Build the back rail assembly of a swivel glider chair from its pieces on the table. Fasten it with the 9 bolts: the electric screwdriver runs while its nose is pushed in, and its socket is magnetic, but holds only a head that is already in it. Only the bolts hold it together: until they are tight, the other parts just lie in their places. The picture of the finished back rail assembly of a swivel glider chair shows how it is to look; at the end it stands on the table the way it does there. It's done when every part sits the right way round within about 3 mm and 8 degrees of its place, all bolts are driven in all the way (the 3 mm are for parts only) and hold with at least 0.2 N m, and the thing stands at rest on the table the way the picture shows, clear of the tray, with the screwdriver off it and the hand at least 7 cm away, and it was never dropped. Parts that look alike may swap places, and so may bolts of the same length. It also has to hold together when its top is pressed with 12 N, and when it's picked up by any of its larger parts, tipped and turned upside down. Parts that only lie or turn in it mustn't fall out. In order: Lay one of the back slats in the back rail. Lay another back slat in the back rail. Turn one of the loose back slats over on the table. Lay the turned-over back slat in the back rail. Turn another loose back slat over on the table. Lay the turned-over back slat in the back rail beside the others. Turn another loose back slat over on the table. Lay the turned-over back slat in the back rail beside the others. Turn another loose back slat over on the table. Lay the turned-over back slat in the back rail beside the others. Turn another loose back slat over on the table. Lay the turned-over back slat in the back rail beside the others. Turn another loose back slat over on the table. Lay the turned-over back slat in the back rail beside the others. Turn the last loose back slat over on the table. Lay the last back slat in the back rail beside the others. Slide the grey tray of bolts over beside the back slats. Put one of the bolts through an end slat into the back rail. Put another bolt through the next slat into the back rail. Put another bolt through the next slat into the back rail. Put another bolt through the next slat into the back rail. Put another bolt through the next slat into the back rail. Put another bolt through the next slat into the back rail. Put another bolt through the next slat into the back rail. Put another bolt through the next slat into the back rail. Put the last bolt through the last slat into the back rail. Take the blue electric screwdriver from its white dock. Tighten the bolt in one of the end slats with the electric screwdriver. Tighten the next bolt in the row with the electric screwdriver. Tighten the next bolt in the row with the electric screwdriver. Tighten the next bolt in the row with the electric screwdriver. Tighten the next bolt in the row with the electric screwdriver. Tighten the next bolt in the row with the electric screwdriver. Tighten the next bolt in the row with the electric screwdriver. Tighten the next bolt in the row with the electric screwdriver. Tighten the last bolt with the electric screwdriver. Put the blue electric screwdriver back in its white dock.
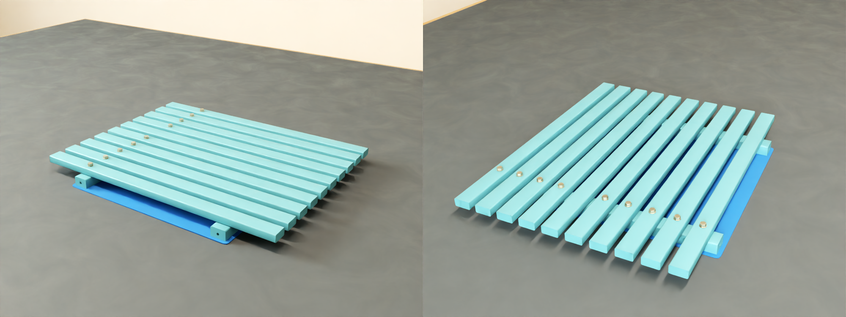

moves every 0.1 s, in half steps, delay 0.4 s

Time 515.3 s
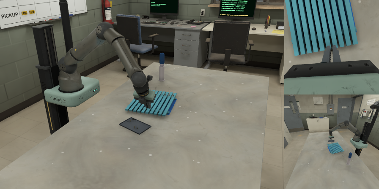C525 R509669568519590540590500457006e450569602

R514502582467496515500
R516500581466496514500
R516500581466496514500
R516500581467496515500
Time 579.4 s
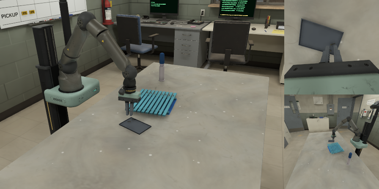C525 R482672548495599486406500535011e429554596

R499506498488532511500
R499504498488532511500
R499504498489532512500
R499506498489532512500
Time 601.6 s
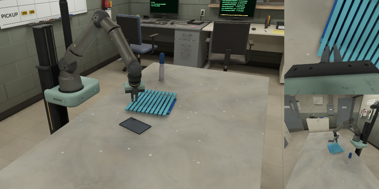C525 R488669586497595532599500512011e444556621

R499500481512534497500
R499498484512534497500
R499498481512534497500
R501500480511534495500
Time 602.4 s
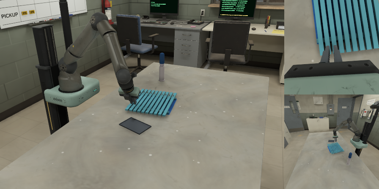C525 R487669578520587545591500460011e442557611

R500500478509534492500
R498502479508534490500
R500504478508534490500e492498488
R500504478508534490500
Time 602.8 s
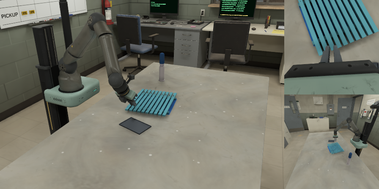C525 R488669573536582545578500437011e440557606

R499504477508534490500
R499504477507534488500
R500506476504534488500
R499506474504534488500
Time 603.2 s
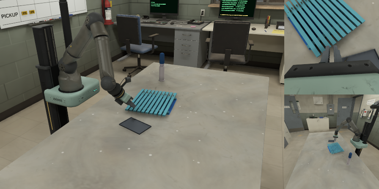C525 R488669568553576538558500419011e437556603

R498506475504534488500
R497506473502534489500
R497506473502534489500
R498506475501534487500e508506497
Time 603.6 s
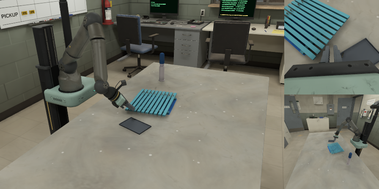C525 R488671563568569525535500406011e435556600

R498508475499532488500
R498516479499526491500
R498526487501516494500
R499524496501508497500
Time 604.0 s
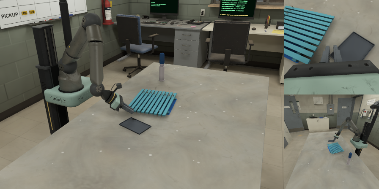C525 R487672557578562507509500400011e434556598

hold
hold
hold
hold
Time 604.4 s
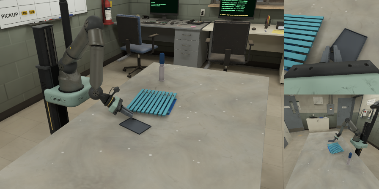C525 R486676553582557494492500400011e437560596

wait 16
R500488500500498500500
R500470500499496503500
R501466502500488507500
R503474505502478513489
R501482504500472517500
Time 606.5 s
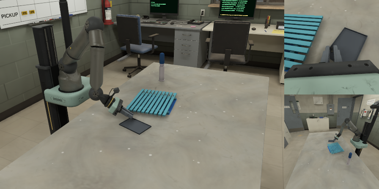C525 R486677553582557493491500400011e438561595

R501486504498470518500
R501492504498470518500
R499496503496470519500
R499498503495470518500
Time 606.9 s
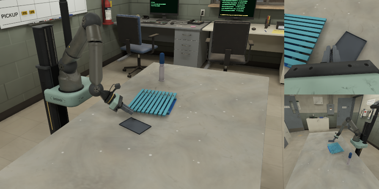C525 R487670554579561501501500400000e434556598

R499500503495470518500
R498500501495470518500
R500500500492470517500
R500502500491470516500
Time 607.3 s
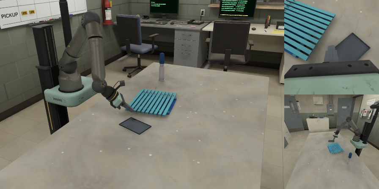C525 R487668555567572516524500403000e433555600

R499502503491470516500
R497502499488470515500
R500502500488468515500
R500502500488470515500
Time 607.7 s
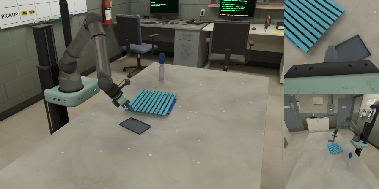C525 R486668555552581527546500411000e436556601

R501502497487470513500e522512519
R501502497486470512500
R501504497486470512500
R499504496485470510500
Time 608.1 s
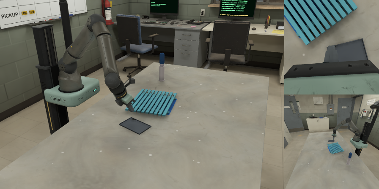C525 R486669555535589530566500425000e440559602

R501504497482470510500
R501504497482470510500
R501504494484470508500
R503508493483470507500
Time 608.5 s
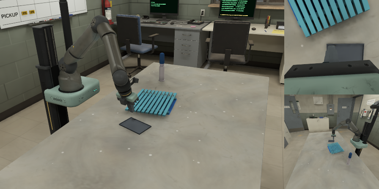C525 R486669554519594527582500442000e444561606

R501510494482470505500
R502512496482470505500
R504512495483472504500
R502518496487478502500
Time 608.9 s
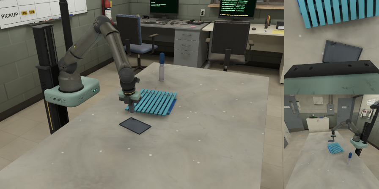C525 R486670554507598517593500463000e447562610

R501528497491488501500
R501526497496494501500
R500512500
hold
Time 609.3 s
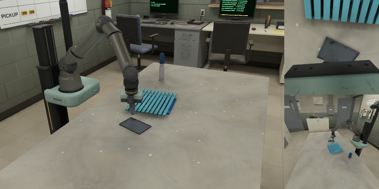C525 R487673552501600504599500485000e449562614

hold
hold
hold
hold
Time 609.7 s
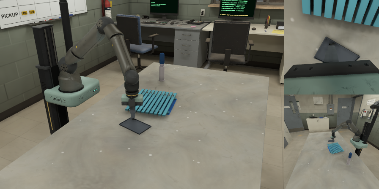C525 R487678552500600500600500492000e450564614

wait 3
R501500502
R501506509500502500500
R501510516
R503514515500502500500
R501514509
R501512504
R501508502
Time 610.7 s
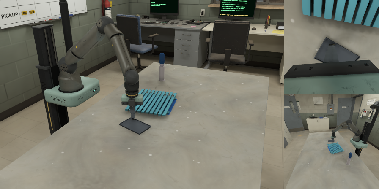C525 R487678553501600500600499491000e450564614

R500506500
hold
hold
hold
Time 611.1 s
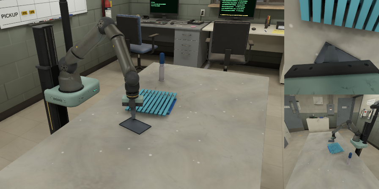C525 R487681555501600500600499490000e451564615

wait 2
R499502496
R498504489
R497504485
R497504485
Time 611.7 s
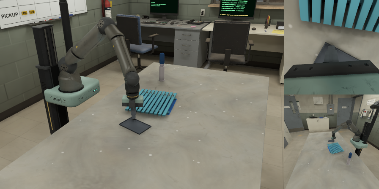C525 R488681555501600500600499490000e451564615

R497504485
R499504484
R499502484
R497504485
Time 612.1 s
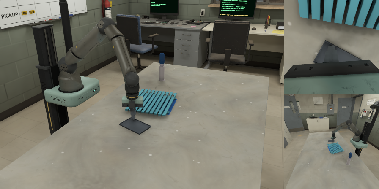C525 R487681553501600500600499490000e451565614

R498500487
R498494489500500500514
R497484492500500500511
R499474496
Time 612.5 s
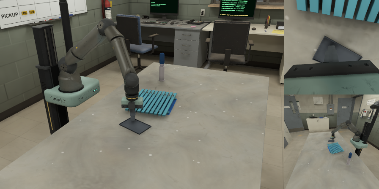C525 R487681550501600500600499490000e452566612

R502478499
R501490502
hold
hold
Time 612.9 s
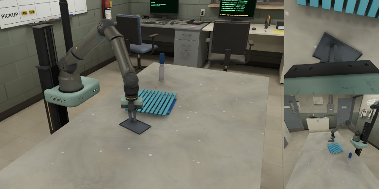C525 R486679548501600500600500490011e451566611

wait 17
R500492500500502500500
R500474500501504502500
R499466503504508499500e496492508
R498480504511518498500
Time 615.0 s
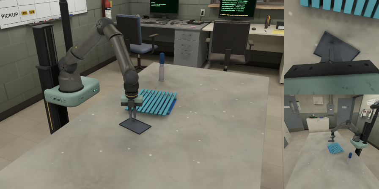C525 R487676547501600500600500490011e450564611

R499496506515526497500
R499502506517530496500
R497504507518530495500
R499506506517530493500
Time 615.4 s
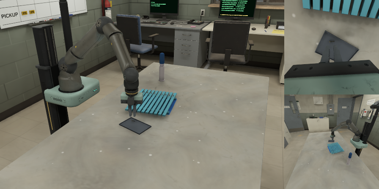C525 R486672548501600502599500487011e449563613

R501506504516530492500
R499506506516530492500
R498506504516530492500
R501506504515530490500
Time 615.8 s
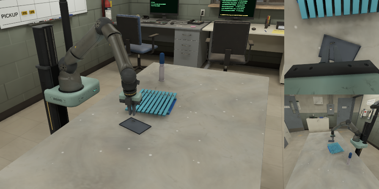C525 R486672549505599514594500466011e449564609

R502504503514530488500
R501504502514530488500
R502504503513530487500
R501504504513530487500
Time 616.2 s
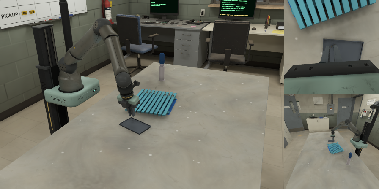C525 R486673550516596524583500444011e447564604

R501504502512530485500
R503506501510530486500
R503504501509530484500
R501502502508530483500
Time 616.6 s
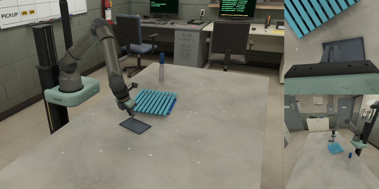C525 R487674551531591528568500426011e444563600

R499504498508530483500
R502504499508530483500e490496492
R502504499506530484500
R502504499505530482500
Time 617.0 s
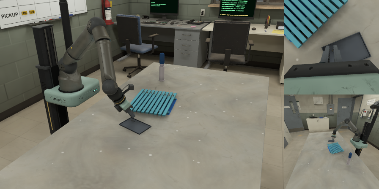C525 R487675551547584526549500413011e440561597

R501504497503530483500
R501504497503530483500
R502502499502530482500
R499504496499530481500
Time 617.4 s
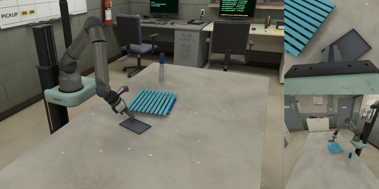C525 R487676551563576518527500404011e437560595

R499502496499528484500
R498502497498524487500
R499502498498518489500
R499502498498510494500
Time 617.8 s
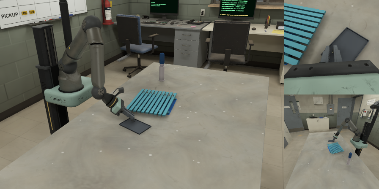C525 R488677550575566503504500400011e435559594

R500500500
hold
hold
hold
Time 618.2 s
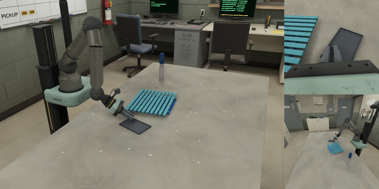C525 R487677549581558488485500401011e436560593

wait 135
R500508500
R500514500
R500514500
R500512500
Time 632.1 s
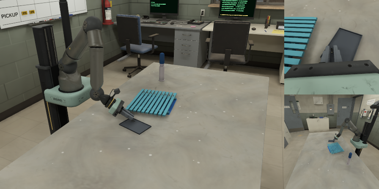C525 R487677549581557486484499401011e436560593

R500508500
R500506500
hold
hold
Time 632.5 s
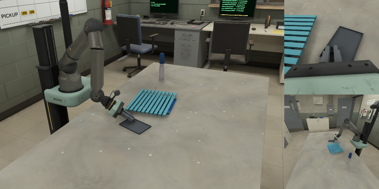C525 R487680549581557486484499401011e437562592

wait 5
R498500501501500502489
hold
R500500500
hold
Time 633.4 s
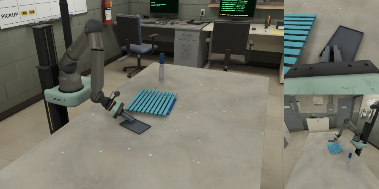C525 R487680549581557486484499401011e438563592

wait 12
R500498500
R501482504500498500500
R502464511501496504500
R505462528502488513500
R508470548503480519500
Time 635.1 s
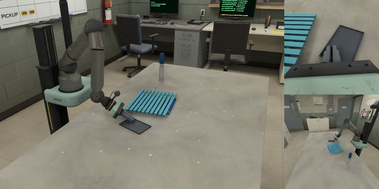C525 R487680549581557487484500401006e438563592

R509476559502476525500
R505480562501474526500
R505486562499474527500
R504492560499476527500
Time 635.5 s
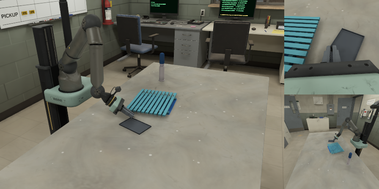C525 R488674553579561491488500401006e434557597

R505496557496476527500
R504496555495474525500
R505498557495474525500e509494545
R504500555493476526500
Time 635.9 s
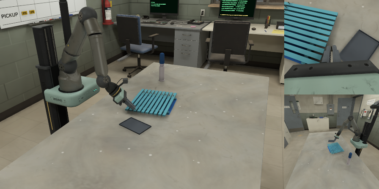C525 R489670566566575505508500400006e428549606

R505500557491474526500
R504500555490474524500
R504502555490476524500
R504502555490476524500
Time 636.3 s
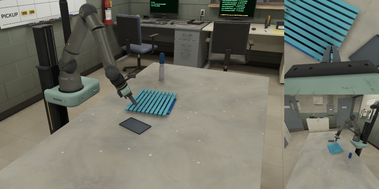C525 R490669579548587513527500404006e428546615

R504502555487474523500
R505502554486474522500
R506500552486476522500
R506500552485476520500
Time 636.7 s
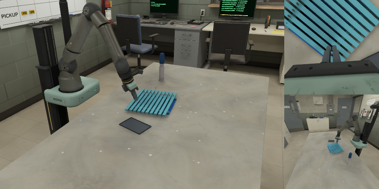C525 R491669592528595514545500411006e431546626

R506502552482474520500
R506500552482474520500
R506500552481476518500
R506500552481476518500
